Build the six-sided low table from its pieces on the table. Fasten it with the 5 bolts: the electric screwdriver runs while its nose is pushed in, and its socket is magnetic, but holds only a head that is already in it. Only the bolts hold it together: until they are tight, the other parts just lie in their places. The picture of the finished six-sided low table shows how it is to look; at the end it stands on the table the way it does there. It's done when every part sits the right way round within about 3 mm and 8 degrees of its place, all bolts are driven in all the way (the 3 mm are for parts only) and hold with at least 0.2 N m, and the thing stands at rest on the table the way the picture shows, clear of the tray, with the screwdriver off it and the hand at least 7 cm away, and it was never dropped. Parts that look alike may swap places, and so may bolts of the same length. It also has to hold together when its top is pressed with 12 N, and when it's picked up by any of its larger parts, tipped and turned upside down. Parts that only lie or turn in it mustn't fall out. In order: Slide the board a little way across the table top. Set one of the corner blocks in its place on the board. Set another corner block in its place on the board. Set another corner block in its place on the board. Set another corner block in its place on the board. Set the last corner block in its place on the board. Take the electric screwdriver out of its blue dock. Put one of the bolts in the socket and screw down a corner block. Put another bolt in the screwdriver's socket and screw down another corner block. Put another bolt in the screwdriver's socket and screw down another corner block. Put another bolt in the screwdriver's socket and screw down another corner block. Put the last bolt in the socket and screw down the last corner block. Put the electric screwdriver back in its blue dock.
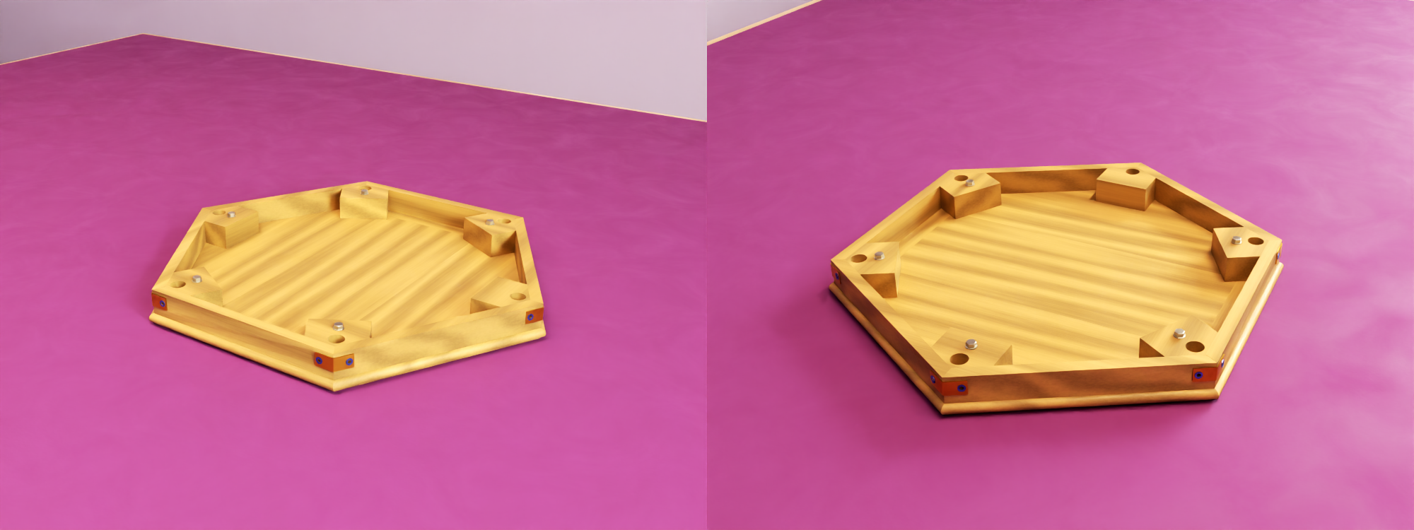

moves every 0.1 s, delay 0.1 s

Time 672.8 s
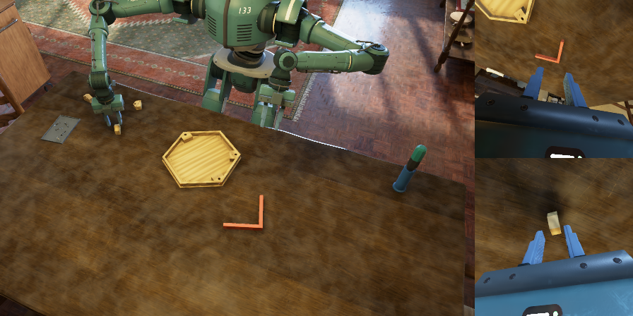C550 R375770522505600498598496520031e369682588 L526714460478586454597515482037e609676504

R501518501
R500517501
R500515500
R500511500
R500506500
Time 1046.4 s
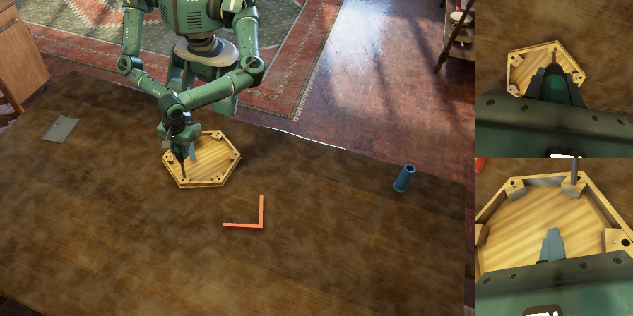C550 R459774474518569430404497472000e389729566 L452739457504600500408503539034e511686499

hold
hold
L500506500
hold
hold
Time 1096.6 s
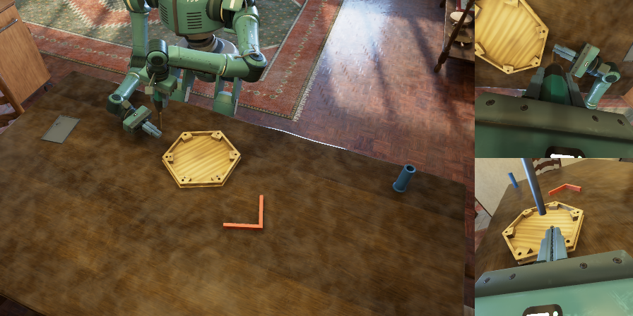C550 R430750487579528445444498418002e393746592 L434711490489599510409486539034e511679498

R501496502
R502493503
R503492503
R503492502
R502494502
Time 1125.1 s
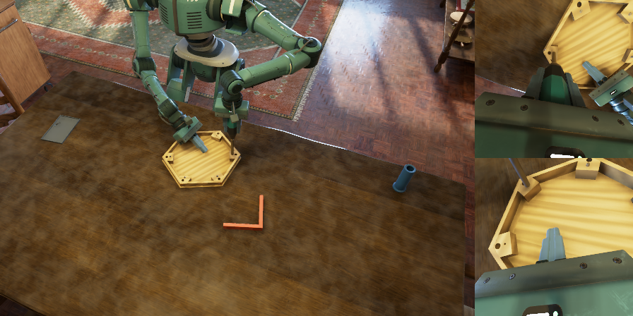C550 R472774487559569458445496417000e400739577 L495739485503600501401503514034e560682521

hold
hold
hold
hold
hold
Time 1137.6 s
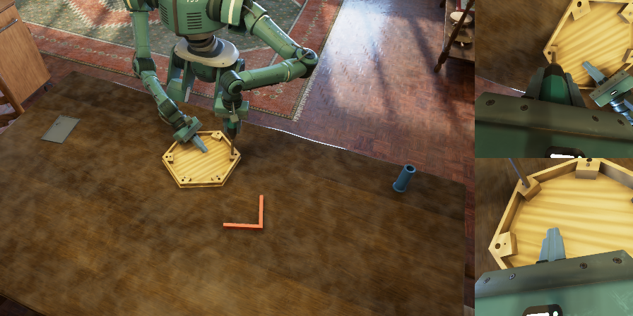C550 R472774487559569458445496417000e400740577 L495739485503600501401503514034e558694522

L500490500
L500482500
R499504501 L500476500
R499502501 L500477500
R499498501 L500481499
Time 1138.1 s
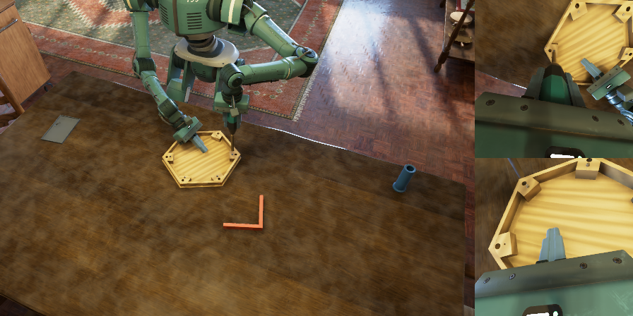C550 R472774487559569458445496417000e400740577 L495733485503600501401503514034e558692522

R499491500 L500485500
R498482500500500501500 L499489501
R496476501500500501518 L498493502501501500500
R489477503499499502500 L493495504501502501500
R481480504499497504500e482496498 L487493507501502503500e498494497
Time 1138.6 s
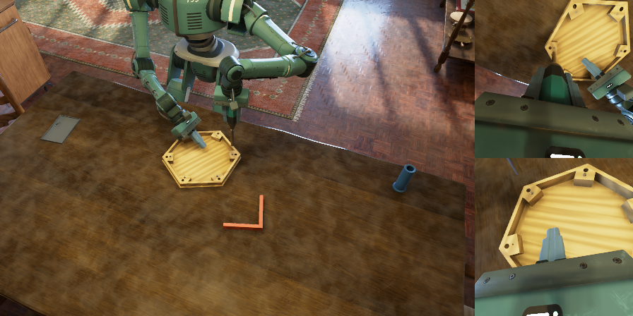C550 R471768487558570458445496417000e399739577 L495726485503600502401503515034e557691520

R469484507498494507500 L478490513501503505500
R460489509498493508500 L472487518501505506500
R452495511498492509500 L464487523502506508500
R449498512498491510500 L460486525502506509500
R447499513498490511500 L457488526502507510500
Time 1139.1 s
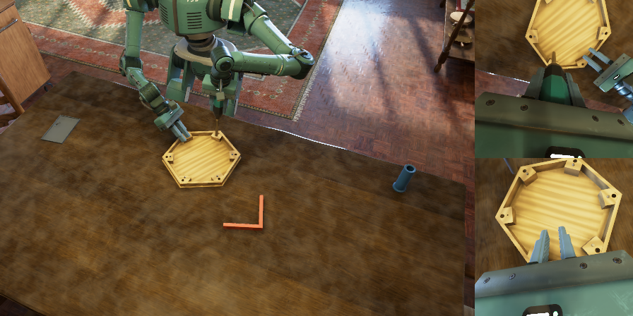C550 R454761491553575461454487412018e386738577 L483721493494600504403493522034e553690517

R447498513498490511500e462491507 L458492526502507510500e481505489
R446498513498490511500 L458496527502507509500
R446499513499490510500 L459499526501507509500
R446500513499490510500 L463501523501506509500
R446500513499489510500 L470502519501504507500
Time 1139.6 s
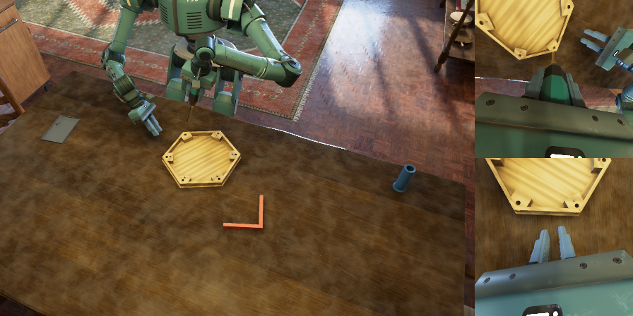C550 R424761499543584467476476406018e367734582 L459718507477597509409475534034e542694511

R447500513499489510500 L478501513501503505500
R446501513500489510500 L485501509500502504500
R446502513500489510500e472484512 L492500505
R446503512500489510500 L497500502500501501500
R446503513500489509500
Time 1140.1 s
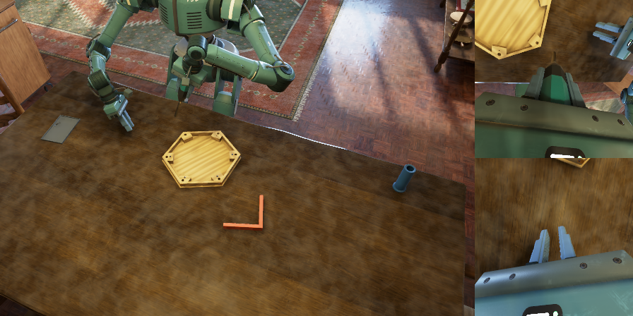C550 R395762506533590473500472404018e352727588 L450719513471595510413469538034e536698509

R447503513501489509500
R445502513501489509500
R446502512501489509500
R447503512501489508500
R447504512502488508500
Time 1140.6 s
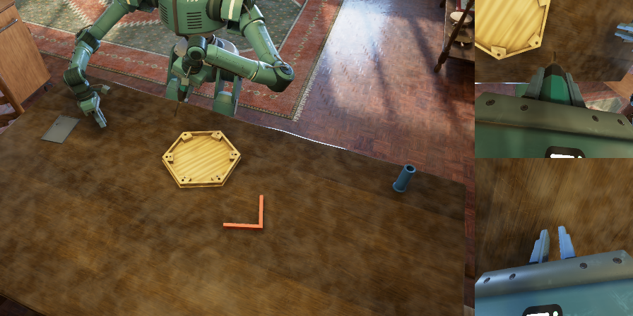C550 R367763513523595480523475406018e341720595 L450719513470595511413469538034e536698509

R445504513502488509500
R445505514502488509500
R445505513502488508500
R445506513503488508500
R446506512503488508500e492486501
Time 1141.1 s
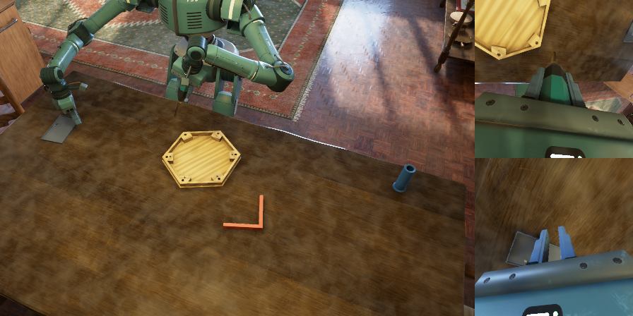C550 R341766520514598487544482412018e335713599 L450719513470595511413469538034e536698509

R448506512503488508500
R452507511503489507500
R458510510503491506500
R468511507502493504500
R479512505501495503500
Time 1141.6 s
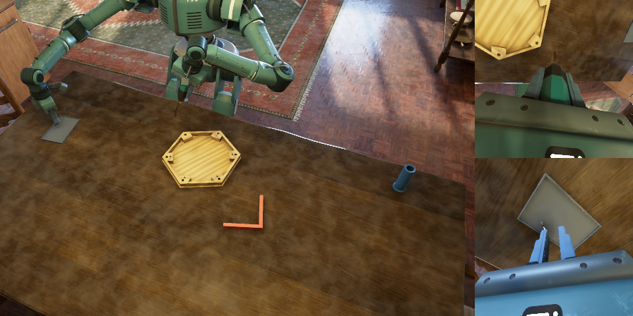C550 R313771527503600494563494423018e332707598 L450719512471595511413469538034e536698509

R488510503501497502500
R495508501
R499504500
R500502500
hold
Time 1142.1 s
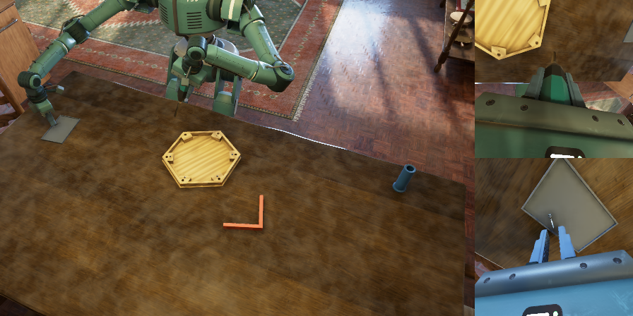C550 R308775528501600496566496425018e333708596 L450719512471595511413469538034e536698509

hold
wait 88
R500500500500500500482
R501501501
R502502503500499500500
R504503506
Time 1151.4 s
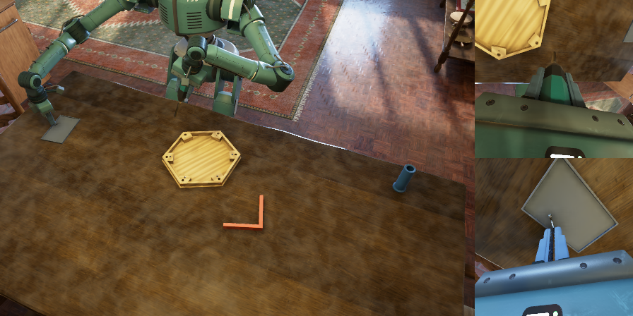C550 R308775528501600496566496425001e333708596 L450719512471595511413469538034e536698509

R505503507500499500500
R505504508500498500500
R505505507
R504505505
R502505503
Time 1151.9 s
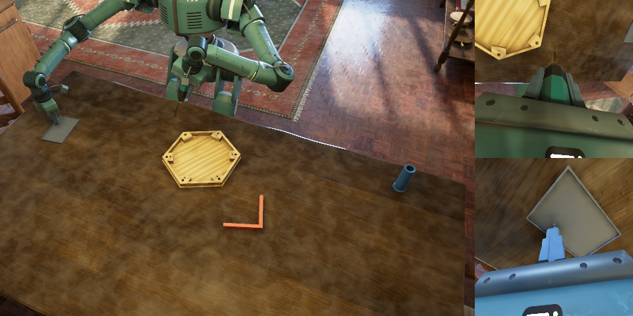C550 R311777532501600496568496427000e332709600 L450719512471595511413469538034e536698509

R500504502
R501503501
R502503499500499500500
R504503498
R505503497500500500500
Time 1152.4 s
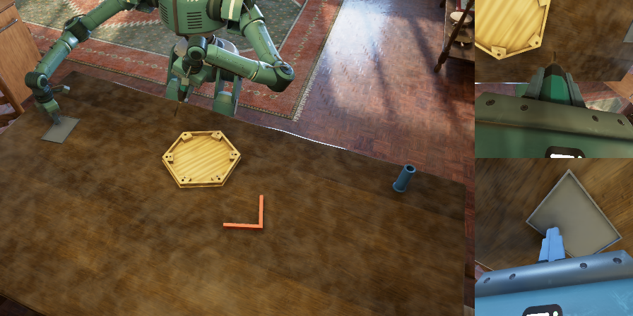C550 R311778532501600495568496427000e332710601 L450719513470595511413469538034e536698509

R506502497
R506502497
R506502497500500500518
R505500497
R502498498
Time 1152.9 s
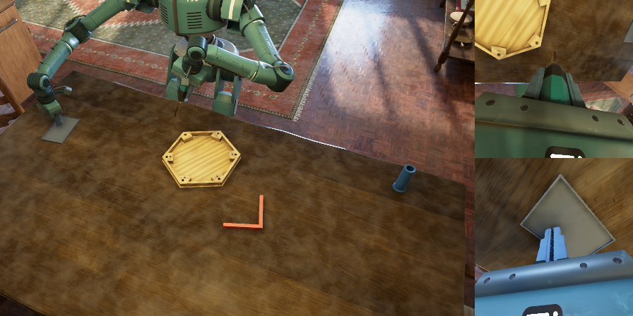C550 R314778530501600495568496427007e333710600 L450719513471595511413469538034e536698509

R499496499
R496495499
R495496499
R496497499
hold
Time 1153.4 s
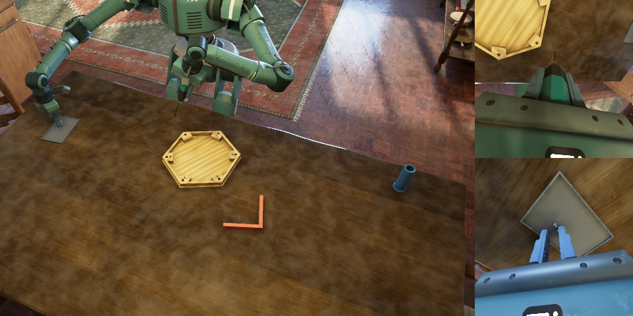C550 R313777530501600495568496427018e333710600 L450719512471595511413469538034e536698509

hold
hold
R500500500
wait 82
R500499499500498500500
R500498498500496500500
R499497496500493500500
R499497494500491500500
